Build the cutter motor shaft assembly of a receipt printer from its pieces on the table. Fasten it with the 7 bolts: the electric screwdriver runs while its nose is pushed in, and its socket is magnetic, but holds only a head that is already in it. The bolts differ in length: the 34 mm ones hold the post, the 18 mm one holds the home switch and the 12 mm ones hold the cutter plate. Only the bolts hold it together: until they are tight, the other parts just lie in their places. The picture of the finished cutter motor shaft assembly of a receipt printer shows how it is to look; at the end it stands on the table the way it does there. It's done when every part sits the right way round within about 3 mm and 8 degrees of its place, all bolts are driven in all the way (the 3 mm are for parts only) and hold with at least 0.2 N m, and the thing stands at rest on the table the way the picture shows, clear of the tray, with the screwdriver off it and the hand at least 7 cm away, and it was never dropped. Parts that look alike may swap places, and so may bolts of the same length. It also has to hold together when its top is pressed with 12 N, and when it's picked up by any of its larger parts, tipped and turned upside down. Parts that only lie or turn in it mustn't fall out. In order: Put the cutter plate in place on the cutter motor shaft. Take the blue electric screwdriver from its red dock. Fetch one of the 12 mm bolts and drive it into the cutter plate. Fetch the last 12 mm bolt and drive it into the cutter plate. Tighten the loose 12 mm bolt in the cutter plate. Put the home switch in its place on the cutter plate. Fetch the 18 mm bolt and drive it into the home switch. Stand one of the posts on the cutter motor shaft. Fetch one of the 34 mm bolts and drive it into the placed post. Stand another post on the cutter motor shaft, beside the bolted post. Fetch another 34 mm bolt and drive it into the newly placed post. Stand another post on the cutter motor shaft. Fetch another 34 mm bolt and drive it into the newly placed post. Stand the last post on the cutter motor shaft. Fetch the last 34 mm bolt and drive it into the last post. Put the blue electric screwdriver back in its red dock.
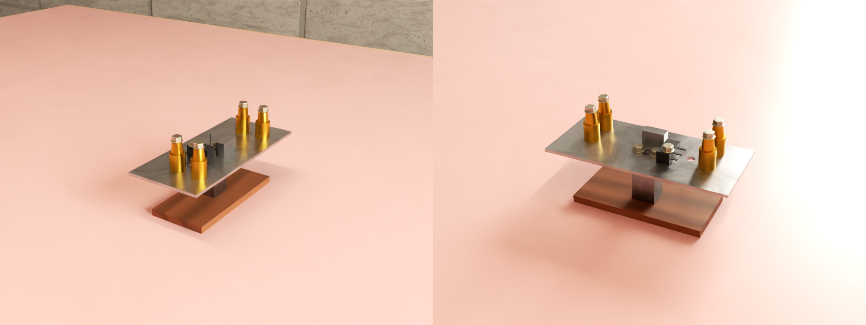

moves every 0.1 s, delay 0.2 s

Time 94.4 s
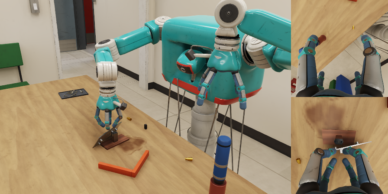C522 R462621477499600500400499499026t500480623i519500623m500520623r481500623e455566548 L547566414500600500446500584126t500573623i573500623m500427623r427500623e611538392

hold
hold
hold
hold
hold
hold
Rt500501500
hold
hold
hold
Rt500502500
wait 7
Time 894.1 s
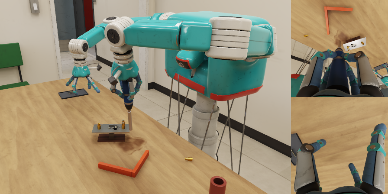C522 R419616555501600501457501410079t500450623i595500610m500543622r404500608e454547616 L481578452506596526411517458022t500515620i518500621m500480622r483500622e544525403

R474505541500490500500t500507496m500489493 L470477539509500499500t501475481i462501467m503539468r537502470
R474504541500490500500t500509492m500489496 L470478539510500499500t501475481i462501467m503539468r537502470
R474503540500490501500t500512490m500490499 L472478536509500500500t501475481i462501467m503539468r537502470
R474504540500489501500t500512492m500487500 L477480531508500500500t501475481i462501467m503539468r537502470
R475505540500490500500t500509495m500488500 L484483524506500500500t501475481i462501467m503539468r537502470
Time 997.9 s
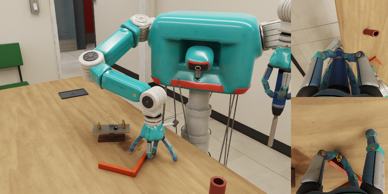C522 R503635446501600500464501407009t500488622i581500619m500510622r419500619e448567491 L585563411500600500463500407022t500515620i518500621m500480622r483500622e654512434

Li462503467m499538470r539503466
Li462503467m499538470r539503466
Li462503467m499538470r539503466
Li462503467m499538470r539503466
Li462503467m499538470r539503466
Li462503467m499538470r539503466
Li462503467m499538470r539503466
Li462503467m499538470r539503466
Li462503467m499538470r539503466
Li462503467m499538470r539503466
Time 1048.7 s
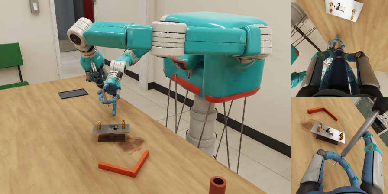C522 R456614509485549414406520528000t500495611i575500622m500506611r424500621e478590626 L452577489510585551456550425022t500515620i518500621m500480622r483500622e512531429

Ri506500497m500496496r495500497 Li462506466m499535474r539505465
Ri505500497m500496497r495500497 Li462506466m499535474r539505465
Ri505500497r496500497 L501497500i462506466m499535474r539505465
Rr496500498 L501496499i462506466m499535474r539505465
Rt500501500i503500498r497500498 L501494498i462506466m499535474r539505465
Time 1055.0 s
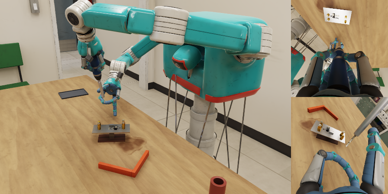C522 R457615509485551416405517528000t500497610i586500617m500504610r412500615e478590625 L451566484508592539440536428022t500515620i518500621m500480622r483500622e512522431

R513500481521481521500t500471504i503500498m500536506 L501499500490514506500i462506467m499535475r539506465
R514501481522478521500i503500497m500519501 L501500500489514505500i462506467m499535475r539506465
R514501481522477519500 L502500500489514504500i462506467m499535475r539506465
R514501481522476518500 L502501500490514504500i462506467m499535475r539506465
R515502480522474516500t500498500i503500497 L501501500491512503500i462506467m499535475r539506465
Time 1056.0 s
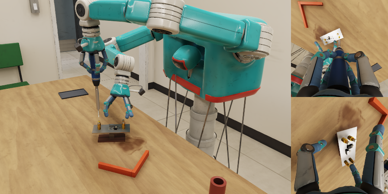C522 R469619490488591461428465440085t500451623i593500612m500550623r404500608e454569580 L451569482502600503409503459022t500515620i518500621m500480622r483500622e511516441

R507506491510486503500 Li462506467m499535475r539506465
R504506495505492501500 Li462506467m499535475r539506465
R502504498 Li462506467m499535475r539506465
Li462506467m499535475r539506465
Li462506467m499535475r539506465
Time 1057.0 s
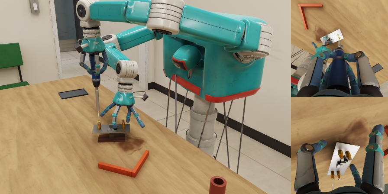C522 R474623484490598481456478413085t500451623i592500612m500550623r404500608e456563562 L452570482502600502409503460022t500515620i518500621m500480622r483500622e511516441

Li462506467m499535475r539506465
Li462506467m499535475r539506465
Li462506467m499535475r539506465
Li462506467m499535475r539506465
Li462506467m499535475r539506465
Li462506467m499535475r539506465
Li462506467m499535475r539506465
Li462506467m499535475r539506465
Li462506467m499535475r539506465
Li462506467m499535475r539506465
Li462506467m499535475r539506465
Li462506466m499535474r539506464
Li462506466m499535474r539506464
Li462506466m499535474r539506464
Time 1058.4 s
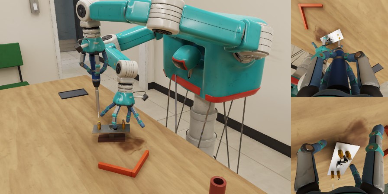C522 R474623484490598481456478413085t500451623i592500612m500550623r404500608e456563562 L452570482502600502409503460022t500515620i518500621m500480622r483500622e511516440

Li462506466m499535474r539506464
Li462506466m499535474r539506464
Li462506466m499535474r539506464
Li462506466m499535474r539506464
Li462506466m499535474r539506464
Li462506466m499535474r539506464
Li462506466m499535474r539506464
Li462506466m499535474r539506464
Li462506466m499535474r539506464
Li462506466m499535474r539506464
Li462506466m499535474r539506464
Li462506466m499535474r539506464
Li462506466m499535474r539506464
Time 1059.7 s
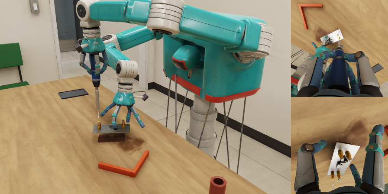C522 R474623484490598481456478413085t500451623i592500612m500550623r404500608e456563562 L452570482502600502409503460022t500515620i518500621m500480622r483500622e511516441

Li462506466m499535474r539506464
Li462506466m499535474r539506464
Li462506466m499535474r539506464
Li462506466m499535474r539506464
Li462506466m499535474r539506464
Li462506466m499535474r539506464
Li462506466m499535474r539506464
Li462506466m499535474r539506464
Li462506466m499535474r539506464
Li462506466m499535474r539506464
Li462506466m499535474r539506464
Li462506466m499535474r539506464
Li462506466m499535474r539506464
Li462506466m499535474r539506464
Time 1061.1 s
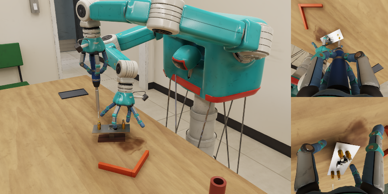C522 R474623484490598481456478413085t500451623i592500612m500550623r404500608e456563562 L452570482502600502409503460022t500515620i518500621m500480622r483500622e511516441

Li462506466m499535474r539506464
Li462506466m499535474r539506464
Li462506466m499535474r539506464
Li462506466m499535474r539506464
Li462506466m499535474r539506464
Li462506466m499535474r539506464
Li462506466m499535474r539506464
Li462506466m499535474r539506464
Li462506466m499535474r539506464
Li462506466m499535474r539506464
Li462506466m499535474r539506464
Li462506466m499535474r539506464
Li462506466m499535474r539506464
Li462506466m499535474r539506464
Li462506466m499535474r539506464
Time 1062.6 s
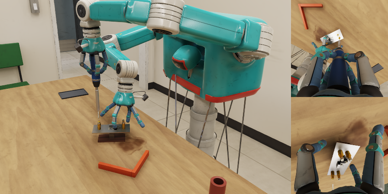C522 R474623484490598481456478413085t500451623i592500612m500550623r404500608e456563562 L452570482502600502409503460022t500515620i518500621m500480622r483500622e511516441

Li462506466m499535474r539506464
Li462506466m499535474r539506464
Li462506466m499535474r539506464
Li462506466m499535474r539506464
Li462506466m499535474r539506464
Li462506466m499535474r539506464
Li462506466m499535474r539506464
Li462506466m499535474r539506464
Li462506466m499535474r539506464
Li462506466m499535474r539506464
Li462506466m499535474r539506464
Li462506466m499535474r539506464
R501500501 Li462506466m499535474r539506464
R501502501500500499500 L502500500i462506466m499535474r539506464
R501503501500499499500 L502501501i462506466m499535474r539506464
R501504500 L501502500499500500500i462506466m499535474r539506464
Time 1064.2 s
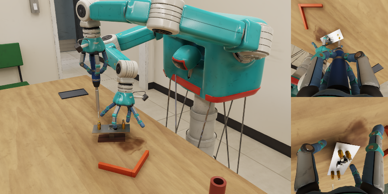C522 R474623484490598481456478413085t500451623i592500612m500550623r404500608e456563562 L452570482502600502409503460022t500515620i518500621m500480622r483500622e511516441

R501504500 L501502500i462506466m499535474r539506464
L501502501i462506466m499535474r539506464
L501501501i462506466m499535474r539506464
R501499501 L501500500i462506466m499535474r539506464
L502500500i462506466m499535474r539506464
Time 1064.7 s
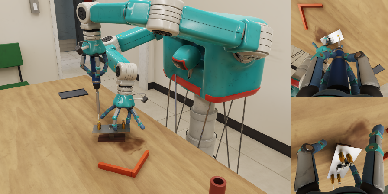C522 R474626484491598481457479412085t500451623i592500612m500550623r404500608e456565563 L452572482502600501409502460022t500515620i518500621m500480622r483500622e511517440

L501500500i462506466m499535474r539506464
R501498500 L501500500i462506466m499535474r539506464
L501501501i462506467m499535474r539506464
L501498500t500475482i462506467m499535474r539506465
L501497500i462506467m499535474r539506465
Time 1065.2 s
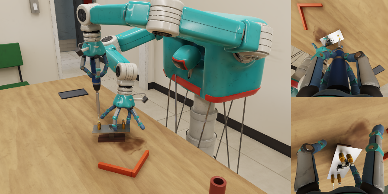C522 R474626484491598481457479412085t500451623i592500612m500550623r404500608e456565563 L452573482502600501409502460022t500515620i518500621m500480622r483500622e510518440

Lt500474481i462506467m499535474r539506464
R501499501 L501498501i462506467m499535474r539506464
Li462506467m499535474r539506464
Lt500475482i462506467m499535474r539506465
Li462506467m499535474r539506464
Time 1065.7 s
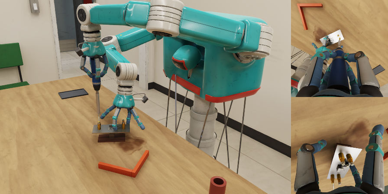C522 R474626484491598481457479412085t500451623i592500612m500550623r404500608e456565563 L452573482502600501409502460022t500515620i518500621m500480622r483500622e510518440

Li462506467m499535474r539506464
Lt500474481i462506467m499535474r539506464
Li462506467m499535474r539506464
Li462506467m499535474r539506464
L501499501t500475482i462506467m499535474r539506464
L501501501i462506467m499535474r539506464
L501504501i462506467m499535474r539506465
L501497500t500474481i462506467m499535474r539506464
L501496500i462506467m499535474r539506464
Li462506467m499535474r539506464
Lt500475482i462506467m499535474r539506464
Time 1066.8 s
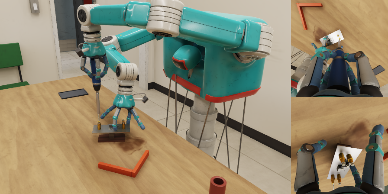C522 R474626484491598481457479412085t500451623i592500612m500550623r404500608e456565563 L452573482502600501409502460022t500515620i518500621m500480622r483500622e510518440

Li462506467m499535474r539506464
Li462506467m499535474r539506464
Lt500474481i462506467m499535474r539506464
Li462506467m499535474r539506464
Li462506467m499535474r539506464
L500497500t500475482i462506467m499535474r539506464
L500496501i462506467m499535474r539506464
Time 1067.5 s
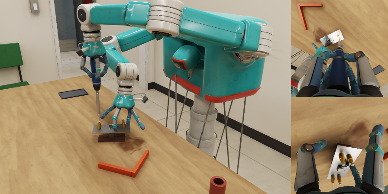C522 R474626484491598481457479412085t500451623i592500612m500550623r404500608e456565563 L452573482502600501409502460022t500515620i518500621m500480622r483500622e510518440

L500495502i462506467m499535474r539506464
L501496502t500474481i462506467m499535474r539506464
L501498502i462506467m499535474r539506464
Li462506467m499535474r539506464
L501499501t500475482i462506467m499535474r539506464
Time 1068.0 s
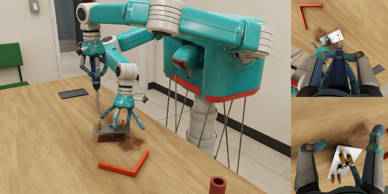C522 R474626484491598481457479412085t500451623i592500612m500550623r404500608e456565563 L451573483502600501409502460022t500515620i518500621m500480622r483500622e510517441

L501500501i462506467m499535474r539506464
L501500500i462506467m499535474r539506464
L501501500t500474481i462506467m499535474r539506464
L501503500i462506467m499535474r539506464
L501497500t500475482i462506467m499535474r539506465
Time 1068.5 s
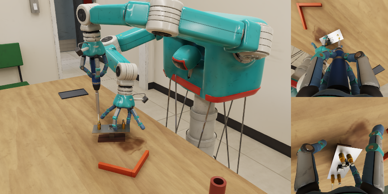C522 R474626484491598481457479412085t500451623i592500612m500550623r404500608e456565563 L451573483502600501409502460022t500515620i518500621m500480622r483500622e510518441

Li462506467m499535474r539506464
L501498501i462506467m499535474r539506464
Lt500474481i462506467m499535474r539506464
Li462506467m499535474r539506464
Li462506467m499535474r539506464
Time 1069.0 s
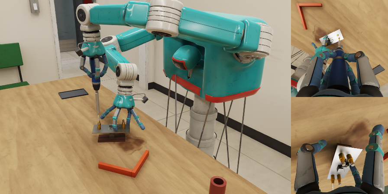C522 R474626484491598481457479412085t500451623i592500612m500550623r404500608e456565563 L451573483502600501409502460022t500515620i518500621m500480622r483500622e510518441

Lt500475482i462506467m499535474r539506464
Li462506467m499535474r539506464
Li462506467m499535474r539506464
Lt500474481i462506467m499535474r539506464
Li462506467m499535474r539506464
L501500500i462506467m499535474r539506464
L502502500t500475482i462506467m499535474r539506464
L501497500i462506467m499535474r539506464
Li462506467m499535474r539506464
L501498501t500474481i462506467m499535474r539506464
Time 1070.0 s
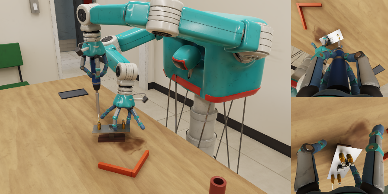C522 R474626484491598481457479412085t500451623i592500612m500550623r404500608e456565563 L452573483502600501409502460022t500515620i518500621m500480622r483500622e510518441

Li462506467m499535474r539506464
Lt500475482i462506467m499535474r539506464
Li462506467m499535474r539506464
Li462506467m499535474r539506464
Lt500474481i462506467m499535474r539506464
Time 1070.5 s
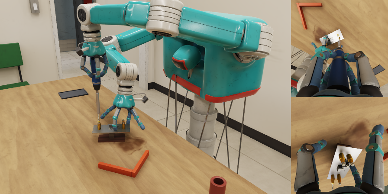C522 R474626484491598481457479412085t500451623i592500612m500550623r404500608e456565563 L452573483502600501409502460022t500515620i518500621m500480622r483500622e510518441

Li462506467m499535474r539506464
Li462506467m499535474r539506464
Lt500475482i462506467m499535474r539506464
Li462506467m499535474r539506464
Li462506467m499535474r539506464
L501495500t500474481i462506467m499535474r539506464
L501492500501500500500i462506467m499535474r539506464
L501490499i462506467m499535474r539506464
L501490499t500475482i462506467m499535474r539506464
L501492500i462506467m499535474r539506464
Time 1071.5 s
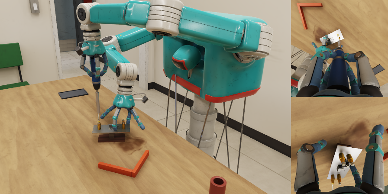C522 R474626484491598481457479412085t500451623i592500612m500550623r404500608e456565563 L452572483502600502409503460022t500515620i518500621m500480622r483500622e510517441

Li462506467m499535474r539506464
Lt500474481i462506467m499535474r539506464
L501498500i462506467m499535474r539506464
Li462506467m499535474r539506464
Lt500475482i462506467m499535474r539506464
Li462506467m499535474r539506464
Li462506467m499535474r539506464
Lt500474481i462506467m499535474r539506464
Li462506467m499535474r539506464
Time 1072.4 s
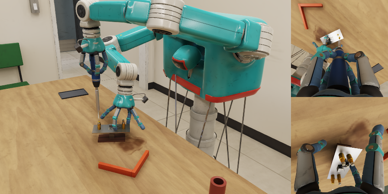C522 R474626484491598481457479412085t500451623i592500612m500550623r404500608e456565563 L451570482502600502409503460022t500515620i518500621m500480622r483500622e511516441

Lt500475482i462506467m499535474r539506464
Li462506467m499535474r539506464
Li462506467m499535474r539506464
Lt500474481i462506467m499535474r539506464
Li462506467m499535474r539506464
Lt500475482i462506467m499535474r539506464
Li462506467m499535474r539506464
Li462506467m499535474r539506464
Lt500474481i462506467m499535474r539506464
Li462506467m499535474r539506464
Lt500475482i462506467m499535474r539506464
Li462506467m499535474r539506464
Li462506467m499535474r539506464
Lt500474481i462506467m499535474r539506464
Li462506467m499535474r539506464
Lt500475482i462506467m499535474r539506464
Li462506467m499535474r539506464
Li462506467m499535474r539506464
Li462506467m499535474r539506464
Lt500474481i462506467m499535474r539506464
Li462506467m499535474r539506464
Lt500475482i462506467m499535474r539506464
Li462506467m499535474r539506464
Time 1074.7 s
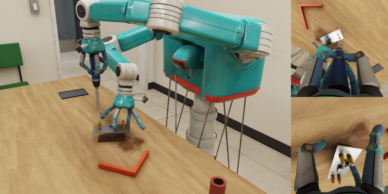C522 R474626484491598481457479412085t500451623i592500612m500550623r404500608e456565563 L451570482502600502409503460022t500515620i518500621m500480622r483500622e511516441

Li462506467m499535474r539506464
Li462506467m499535474r539506464
Li462506467m499535474r539506464
Li462506467m499535474r539506464
Li462506467m499535474r539506464
Li462506467m499535474r539506464
Li462506467m499535474r539506464
Li462506467m499535474r539506464
Li462506467m499535474r539506464
Li462506467m499535474r539506464
Li462506467m499535474r539506464
Li462506467m499535474r539506464
Li462506467m499535474r539506464
L501500500i462506467m499535474r539506464
L500502500i462506467m499535473r539506464
L500503500i462506467m499535473r539506464
L501503500i462506467m499535473r539506464
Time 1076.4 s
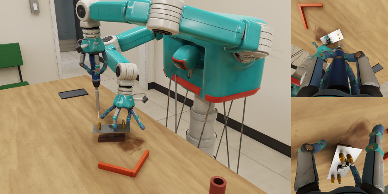C522 R474626484491598481457479412085t500451623i592500612m500550623r404500608e456565563 L451570482502600502409503460022t500515620i518500621m500480622r483500622e511517441

L501502500i462506467m499535474r539506464
L501500500i462506467m499535474r539506464
L501499500i462506467m499535474r539506464
L501499500i462506467m499535473r539506464
L501500500i462506467m499535473r539506464
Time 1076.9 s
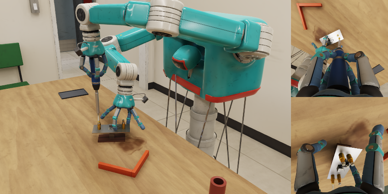C522 R474626484491598481457479412085t500451623i592500612m500550623r404500608e456565563 L451573482502600502409503460022t500515620i518500621m500480622r483500622e510518440

L501501500i462506467m499535473r539506464
L501497500i462506467m499535474r539506464
Li462506467m499535474r539506464
Li462506467m499535474r539506464
L501498501i462506467m499535473r539506464
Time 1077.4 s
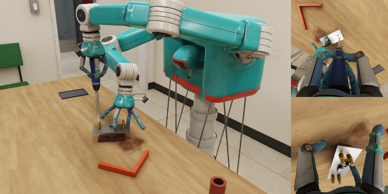C522 R474626484491598481457479412085t500451623i592500612m500550623r404500608e456565563 L451573482502600502409503460022t500515620i518500621m500480622r483500622e510518440

Li462506467m499535473r539506464
Li462506467m499535474r539506464
Li462506467m499535474r539506464
Li462506467m499535474r539506464
Li462506467m499535473r539506464
Li462506467m499535473r539506464
Li462506467m499535474r539506464
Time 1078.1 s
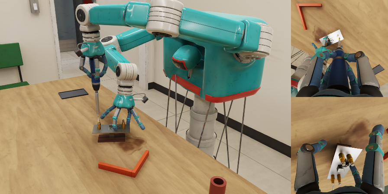C522 R474626484491598481457479412085t500451623i592500612m500550623r404500608e456565563 L451573482502600502409503460022t500515620i518500621m500480622r483500622e510518440

Li462506467m499535474r539506464
L501497500i462506467m499535474r539506464
L502495500i462506467m499535474r539506464
Li462506467m499535473r539506464
Li462506467m499535473r539506464
L501498501i462506467m499535473r539506464
Li462506467m499535474r539506464
L501499501i462506467m499535474r539506464
